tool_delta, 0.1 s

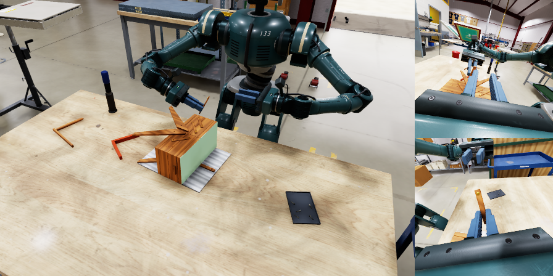R -19 564 919, 87 42 -27, -24 -11 -96, 10. L 121 495 895, -91 1 42, 42 0 91, 26. Base. Camera 860, 1 61 79, 100 -1 0

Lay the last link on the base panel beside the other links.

R483509495505484494490 L500500501
